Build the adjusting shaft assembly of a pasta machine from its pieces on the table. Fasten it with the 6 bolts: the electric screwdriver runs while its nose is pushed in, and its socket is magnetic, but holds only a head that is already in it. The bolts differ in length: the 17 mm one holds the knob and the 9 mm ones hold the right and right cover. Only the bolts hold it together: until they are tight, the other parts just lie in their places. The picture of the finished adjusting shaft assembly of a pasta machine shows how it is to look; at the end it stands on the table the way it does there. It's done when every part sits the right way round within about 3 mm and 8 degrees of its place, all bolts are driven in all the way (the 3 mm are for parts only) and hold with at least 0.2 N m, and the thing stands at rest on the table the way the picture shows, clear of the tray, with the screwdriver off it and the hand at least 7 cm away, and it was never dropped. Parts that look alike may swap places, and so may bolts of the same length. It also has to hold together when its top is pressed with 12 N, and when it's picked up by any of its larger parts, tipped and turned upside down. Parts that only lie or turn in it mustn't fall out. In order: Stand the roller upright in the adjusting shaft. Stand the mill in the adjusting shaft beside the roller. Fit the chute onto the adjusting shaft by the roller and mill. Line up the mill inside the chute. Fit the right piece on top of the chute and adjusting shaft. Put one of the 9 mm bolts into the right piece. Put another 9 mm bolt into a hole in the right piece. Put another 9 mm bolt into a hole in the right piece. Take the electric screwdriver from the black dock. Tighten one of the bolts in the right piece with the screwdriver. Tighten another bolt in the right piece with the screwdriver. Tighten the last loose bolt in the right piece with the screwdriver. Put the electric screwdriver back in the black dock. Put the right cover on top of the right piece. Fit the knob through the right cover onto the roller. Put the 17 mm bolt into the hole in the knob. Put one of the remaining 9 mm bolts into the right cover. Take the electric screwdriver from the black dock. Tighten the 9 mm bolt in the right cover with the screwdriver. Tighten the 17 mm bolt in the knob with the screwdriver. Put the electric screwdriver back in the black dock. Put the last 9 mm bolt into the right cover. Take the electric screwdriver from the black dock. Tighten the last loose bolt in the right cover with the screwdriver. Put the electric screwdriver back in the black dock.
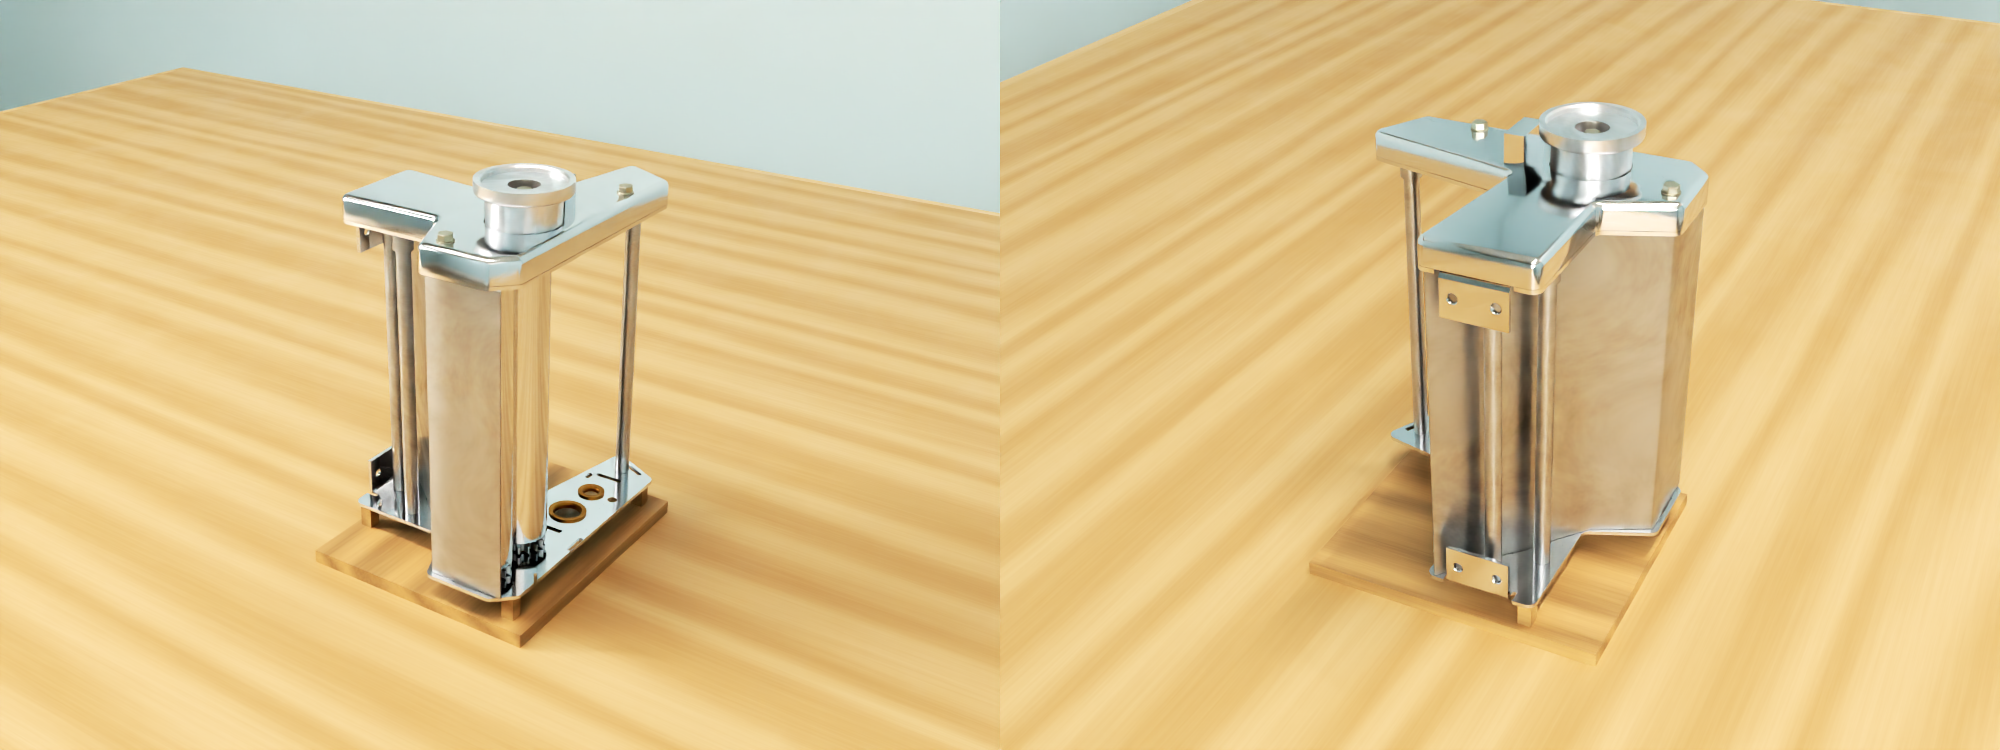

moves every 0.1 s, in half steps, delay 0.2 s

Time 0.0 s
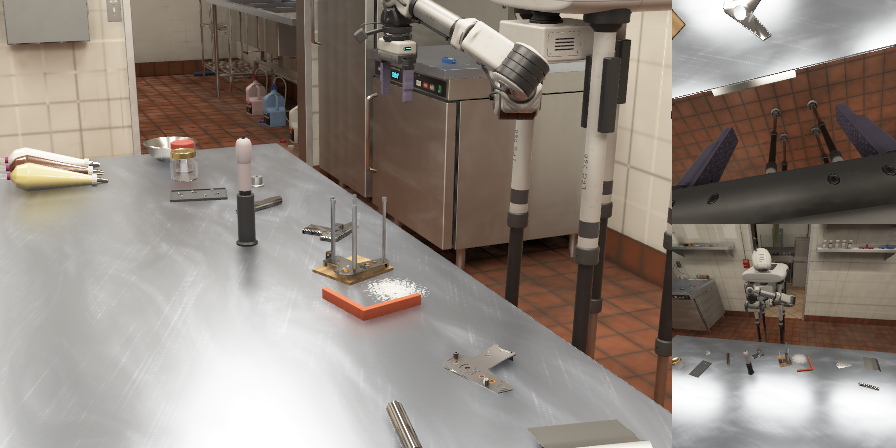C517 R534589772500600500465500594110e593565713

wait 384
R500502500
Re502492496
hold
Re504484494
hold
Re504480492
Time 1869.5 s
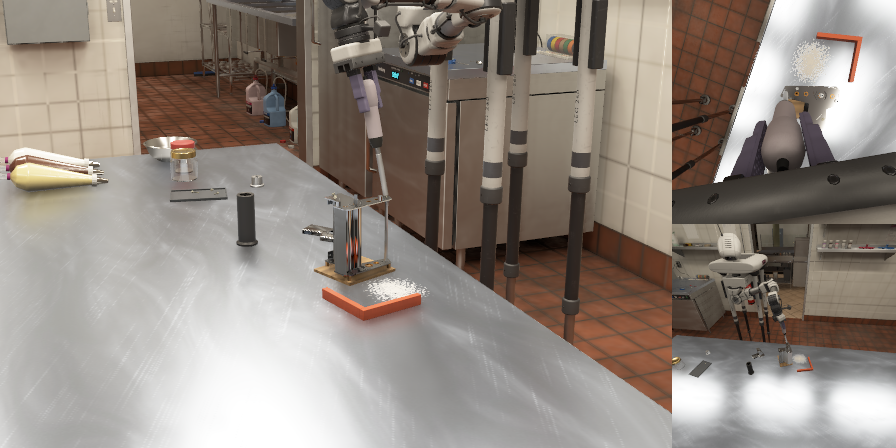C517 R516581691524596484442501418035e576532752

hold
hold
hold
hold
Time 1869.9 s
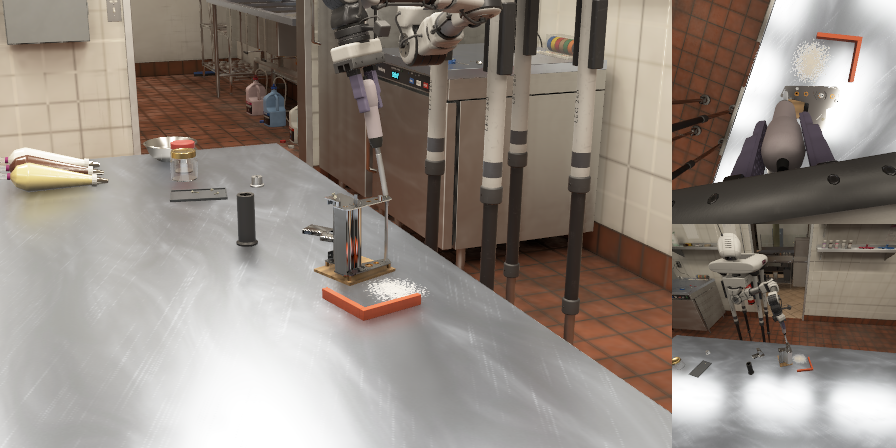C517 R516581691524596484442501418035e576532752

hold
hold
hold
hold
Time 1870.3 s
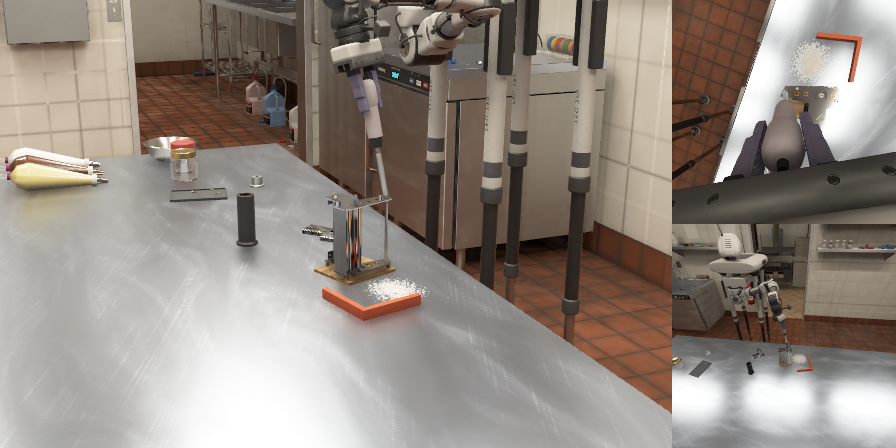C517 R516581691524596484442501418035e576532752

hold
hold
hold
hold
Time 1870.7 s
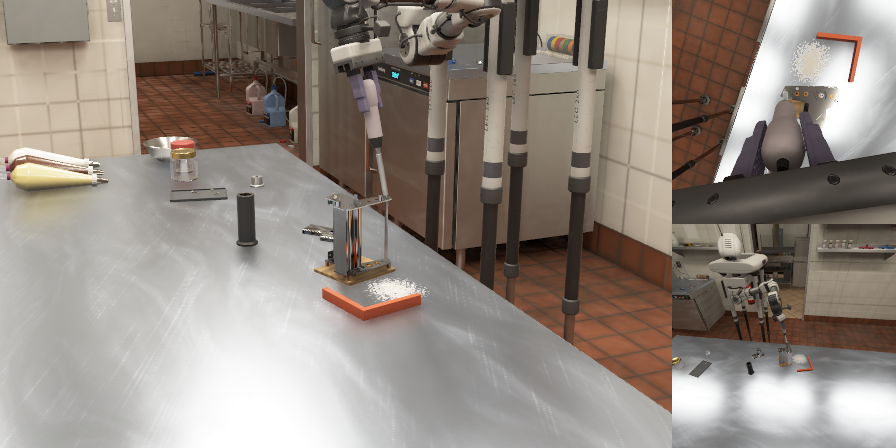C517 R516581691524596484442501418035e576532752

hold
hold
hold
hold
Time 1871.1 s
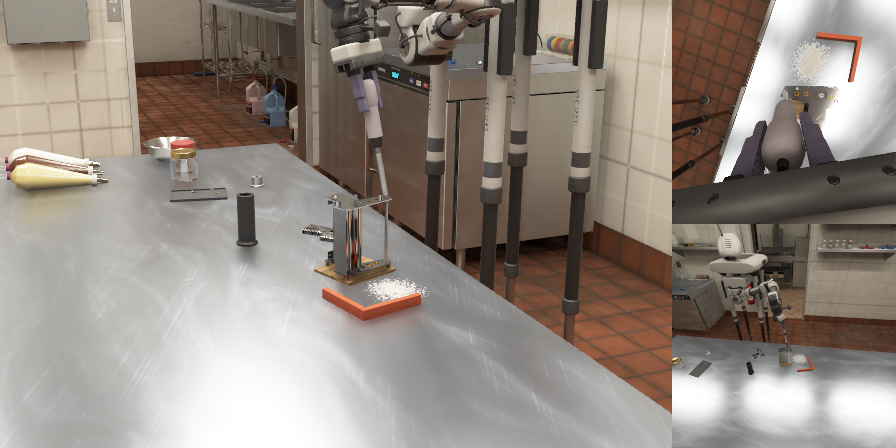C517 R516581691524596484442501418035e576532752

hold
hold
hold
hold
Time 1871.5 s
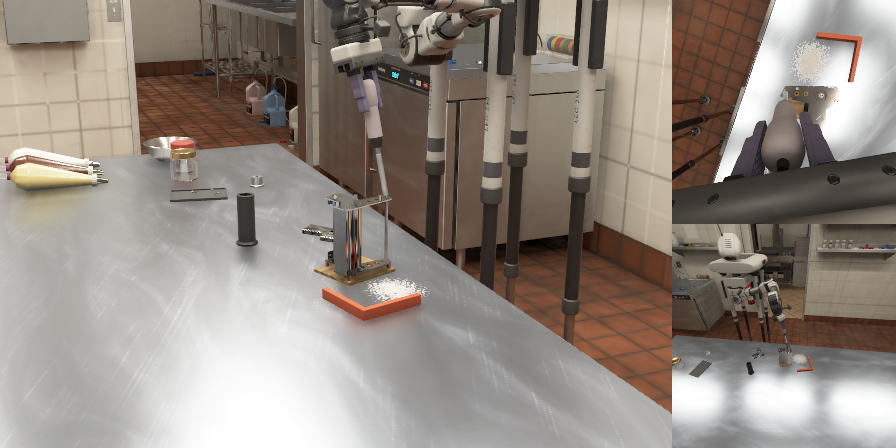C517 R516581691524596484442501418035e576532752

R500500500502504502500
R504500498504516502500
R506500496508528504500
R506500494508532504500
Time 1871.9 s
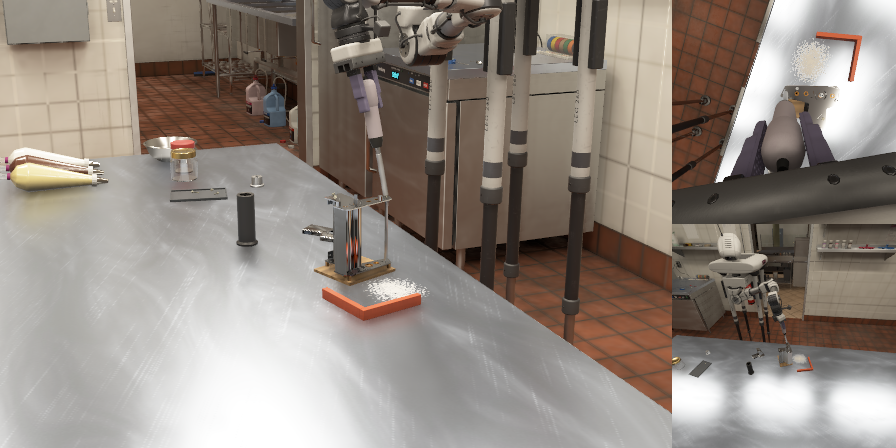C517 R517581690524596484440502420035e576532752

R506502494508532504500
R506502496508532504500
R508502496508532504500
R508502496506532504500
